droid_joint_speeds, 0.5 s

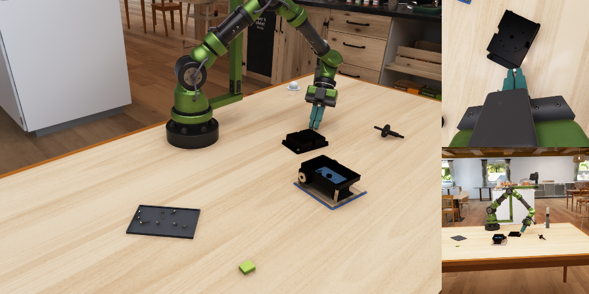R joints -63 43 1 93 -48 82 121, 247 310 34, 19 -50 -84, -92 -39 3, 6. Camera 875 -647 553, -66 58 -48, 66 75 0

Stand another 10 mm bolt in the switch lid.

[0.09, 0.02, 0.12, 0.00, -0.09, 0.02, 0.06, 0.96]
